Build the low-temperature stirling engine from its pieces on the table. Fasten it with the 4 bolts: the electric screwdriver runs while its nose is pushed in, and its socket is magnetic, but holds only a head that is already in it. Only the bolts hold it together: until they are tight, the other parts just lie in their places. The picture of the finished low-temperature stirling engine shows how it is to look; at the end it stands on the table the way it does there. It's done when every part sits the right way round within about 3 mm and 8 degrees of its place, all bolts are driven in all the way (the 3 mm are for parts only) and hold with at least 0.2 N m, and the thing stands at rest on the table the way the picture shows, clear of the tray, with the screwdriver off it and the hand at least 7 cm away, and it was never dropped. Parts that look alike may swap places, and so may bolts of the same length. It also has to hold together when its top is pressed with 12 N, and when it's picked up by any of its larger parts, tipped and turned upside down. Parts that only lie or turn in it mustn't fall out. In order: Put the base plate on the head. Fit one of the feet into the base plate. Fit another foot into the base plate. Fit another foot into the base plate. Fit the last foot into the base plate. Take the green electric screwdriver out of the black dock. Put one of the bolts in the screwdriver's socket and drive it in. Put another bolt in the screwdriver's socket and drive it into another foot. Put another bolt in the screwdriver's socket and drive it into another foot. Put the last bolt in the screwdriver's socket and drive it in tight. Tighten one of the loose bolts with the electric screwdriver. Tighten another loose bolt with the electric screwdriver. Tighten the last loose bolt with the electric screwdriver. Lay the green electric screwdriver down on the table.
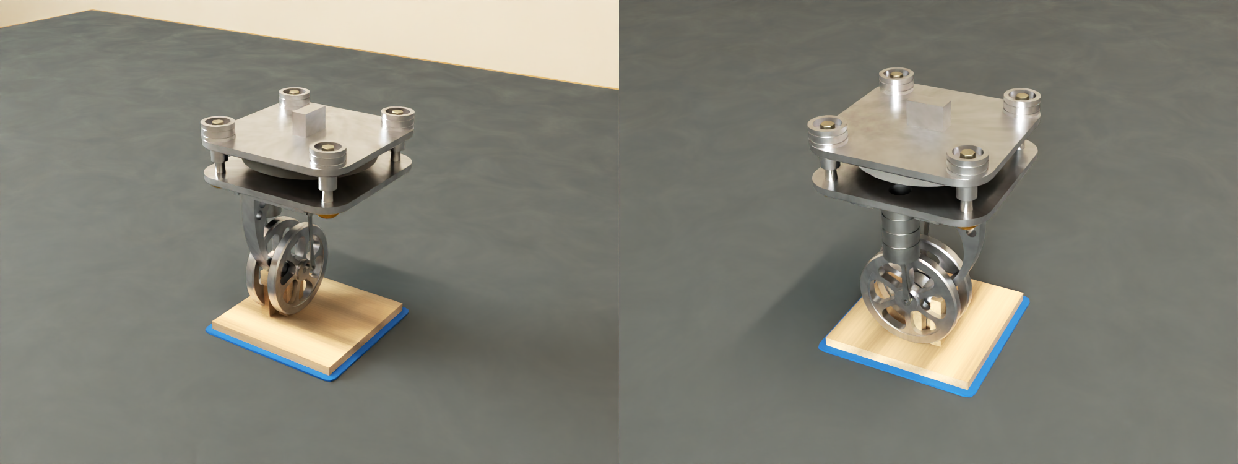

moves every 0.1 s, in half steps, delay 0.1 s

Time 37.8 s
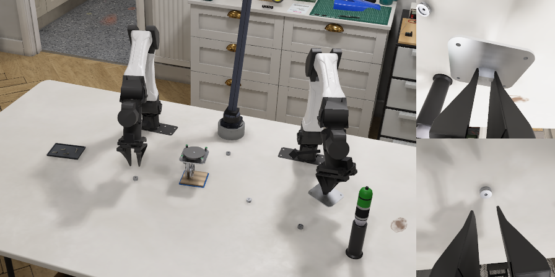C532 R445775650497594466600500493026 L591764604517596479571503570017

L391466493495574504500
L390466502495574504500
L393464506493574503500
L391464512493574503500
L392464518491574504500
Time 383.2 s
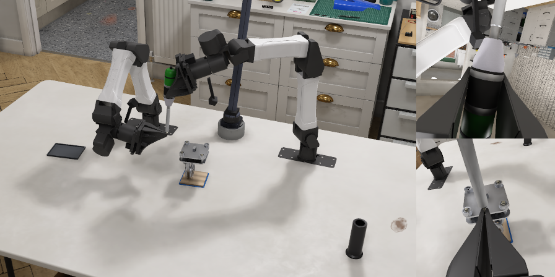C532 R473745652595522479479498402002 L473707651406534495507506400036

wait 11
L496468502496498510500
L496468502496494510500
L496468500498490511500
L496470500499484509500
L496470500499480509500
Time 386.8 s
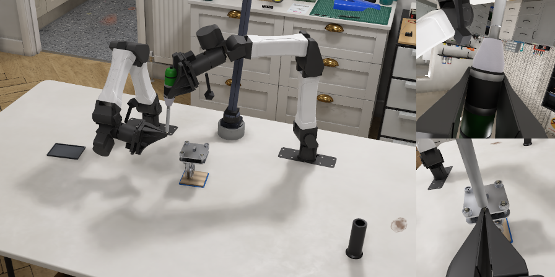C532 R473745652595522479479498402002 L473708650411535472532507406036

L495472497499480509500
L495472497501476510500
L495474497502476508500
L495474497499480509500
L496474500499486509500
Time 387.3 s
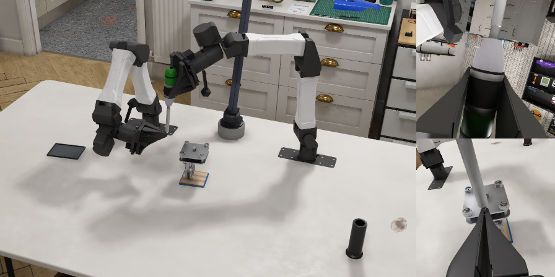C532 R473745652595522479479498402002 L473708650417536458548508413036

hold
hold
hold
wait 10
L494474501499496509500
L493474500499492509500
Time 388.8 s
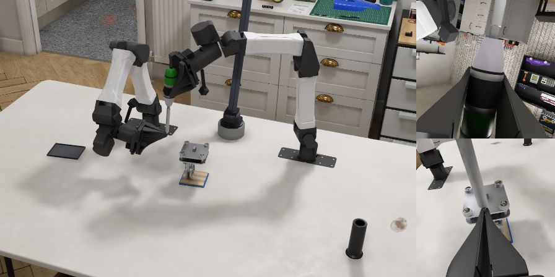C532 R473745652595522479479498402002 L473708649420537453553508416036

L494474499500486507500
L495476497502480508500
L497476498502476508500
L497476498501474510500
L496476500499480509500
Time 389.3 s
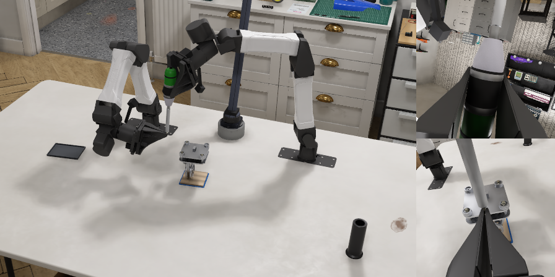C532 R473745652595522479479498402002 L473708649428538442565509425036

L496474500499486509500
R499482494 L496472500499492509500
hold
hold
L497472498498498511500
hold
L496474502
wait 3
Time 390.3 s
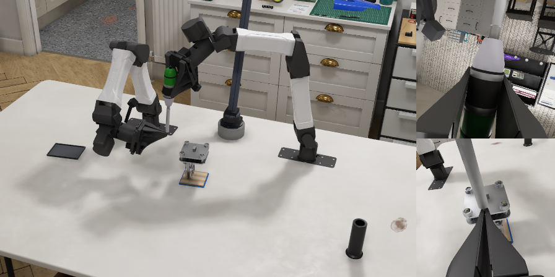C532 R473745652595521479479498402002 L473708649433539436571508430036

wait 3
R499482494497504493514
R499484494497504493506 L496470500
R500488496498502496540 L496466500499498513500
R501494498499500497540 L493454500500498519500
R500498500500500500540 L487442501498498525500
R500502500500500500540 L487434501497500527500
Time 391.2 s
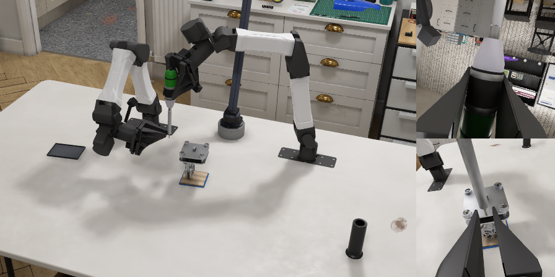C532 R473744652596521479479498402028 L474709648435540435572507431036

R502506501501498503529 L488428497496498528500
R501508503 L491426499496498528500
L493426496
R500506500502500501500 L498430496496500526500
L505432496495502523500
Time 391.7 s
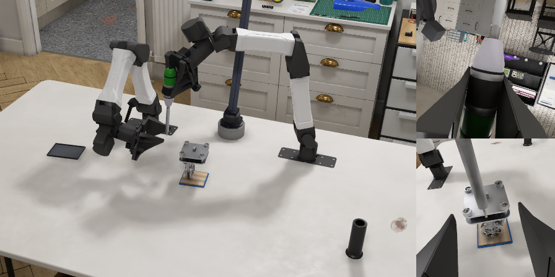C532 R473745652595522479480497402074 L473708649434539436572509431036

L516440501496510521500
L528448501497518517500
L540454499496526514500
L549456500495532511500
L554460503495534508500
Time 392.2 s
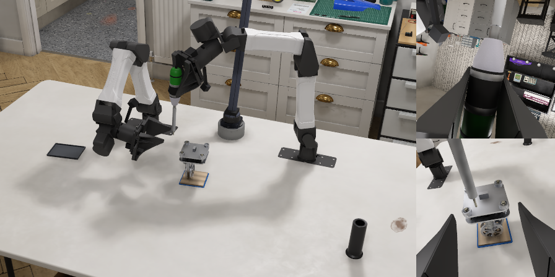C532 R473745652595522479479498402074 L479708650427541446562508422036

L553462505495536508500
L548464506494534510500
L542466505493532512500
L531466503494524513500
L519464500493518515500
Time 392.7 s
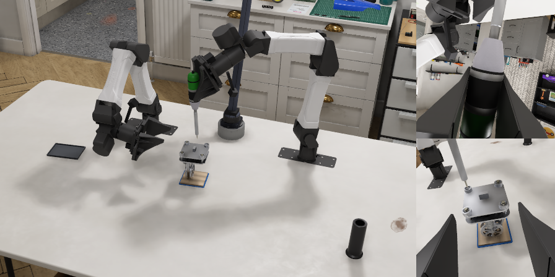C532 R473745652595522479479498402074 L493713652418548470537505407036

L504460498
L493456496493504519500
L487452494
hold
hold
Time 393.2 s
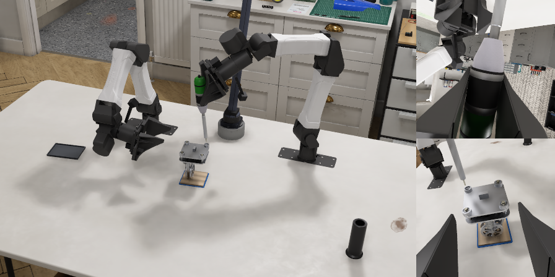C532 R473745652595522479479498402074 L498716653417551478529505404036

hold
hold
hold
hold
hold
hold
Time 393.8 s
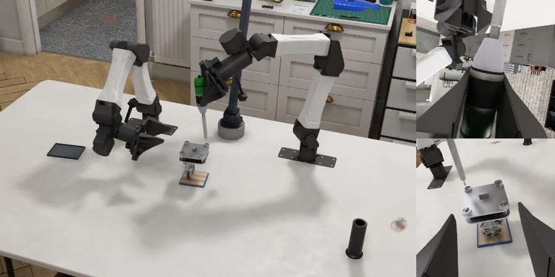C532 R473745652595522479479498402074 L498716653417551478529505404036

hold
hold
hold
hold
hold
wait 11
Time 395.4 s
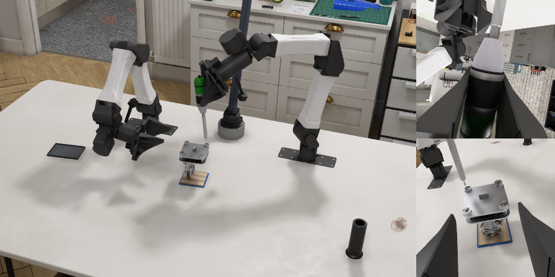C532 R473745652595522479479498402074 L498716653417551478529505404036

hold
hold
hold
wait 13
L486448492
L488450493
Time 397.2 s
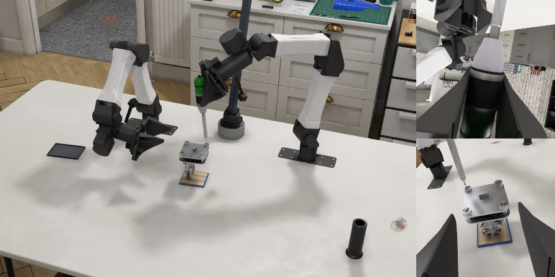C532 R473745652595522479479498402074 L498716653417551478529505404036

L488452493491500522500
L488450493
L488450493
L486450492492500524500
L485452493
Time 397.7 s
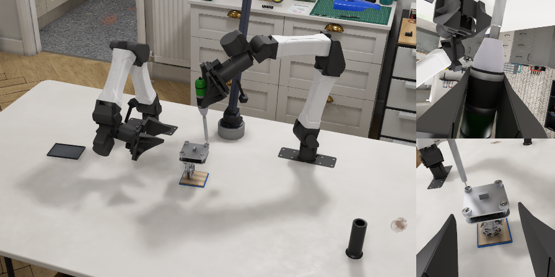C532 R473745652595522479479498402074 L498718653417551477529505404036

L485450493
L485450493
hold
L483448494
L484450492
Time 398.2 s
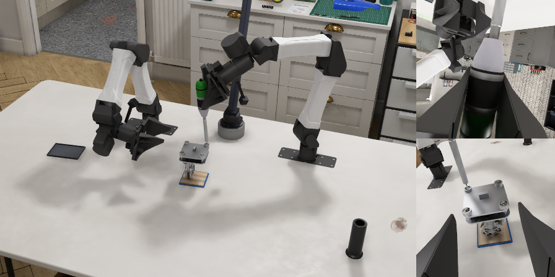C532 R473745652595522479479498402074 L499719653417550477529505404036

L485450490
L484452495
L483452494
hold
L483448494
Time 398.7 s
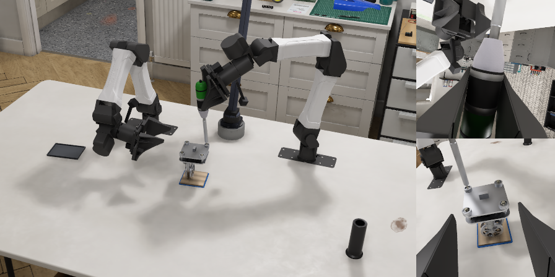C532 R473745652595522479479498402074 L498720653417551478529505404036

hold
L483450494
L483450494
L483450494
L484450495492500521500
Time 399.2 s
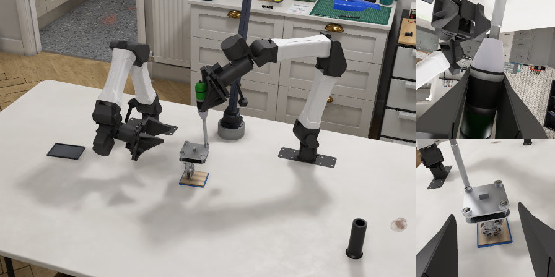C532 R473745652595522479479498402074 L498721653417550478529505404036

L484452495
L486454496493500519500
L486458496494500517500
L489460495
L492460497
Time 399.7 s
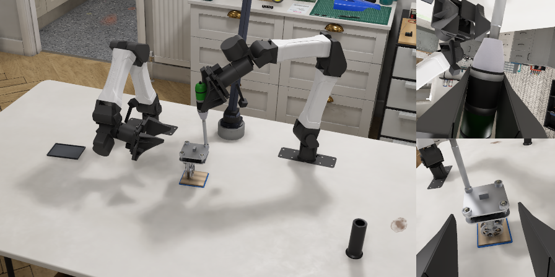C532 R473745652595522479479498402074 L498721653417550478529505404036

L494462501493500519500
L497460498492500521500
L500458500491500525500
L502456501491500525500
L500454500491500525500
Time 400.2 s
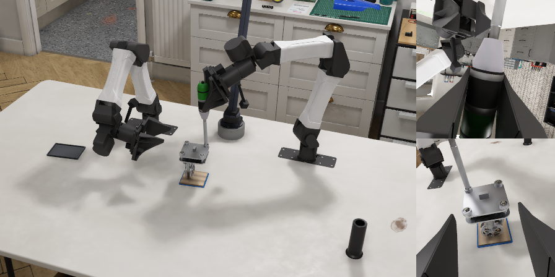C532 R473745652595522479479498402074 L499721653414546477528505404036

L494454499491500522500
L491454499492500521500
hold
hold
hold
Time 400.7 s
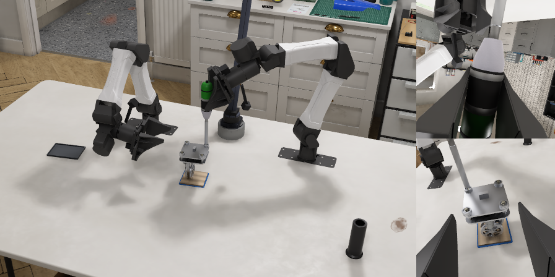C532 R473745652595522479479498402074 L501721654413542476528505404036

L489454495
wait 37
L490456496
L492464497494500513500
L496476500496500510500
L502496501499500502500
L510520504501500494500
L519546507506500483500
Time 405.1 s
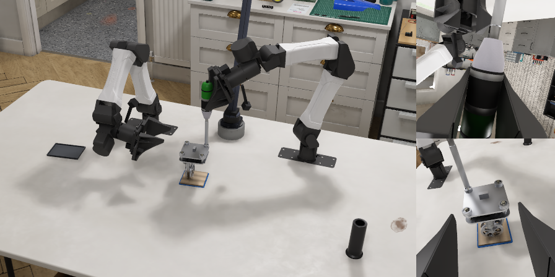C532 R473745652595522479479498402074 L501721654413542476528504404036

L530572512511500474500
L542596519515500465500
L553614524518500457500
L562624525519498451500
L566632527522500446500
